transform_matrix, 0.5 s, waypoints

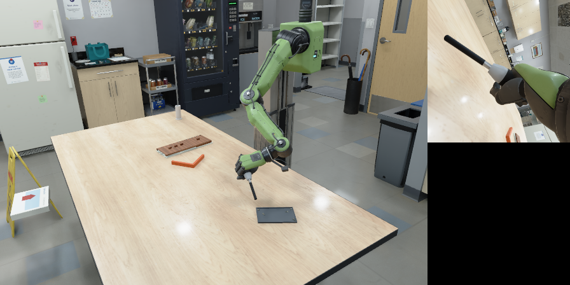R 148 -642 103, -61 -11 -78, -25 -91 32, 0, tips 35 64 102, 20 38 67, 6 37 67, -9 35 61. Base. Camera 934 -1555 778, -65 65 -40, 71 70 -4
matrix: 0.752 -0.249 -0.610 0.148 -0.391 -0.914 -0.110 -0.642 -0.530 0.321 -0.784 0.103; gripper: 0.000; thumb: 0.035 0.064 0.102; index: 0.020 0.038 0.067; middle: 0.006 0.037 0.067; ring: -0.009 0.035 0.061
base: 0.000 0.000 0.000

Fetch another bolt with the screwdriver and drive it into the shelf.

matrix: 0.787 -0.204 -0.582 0.178 -0.333 -0.935 -0.122 -0.632 -0.519 0.290 -0.804 0.111; thumb: 0.035 0.065 0.101; index: 0.021 0.044 0.058; middle: 0.005 0.047 0.060; ring: -0.010 0.044 0.053
base: 0.000 0.000 0.004
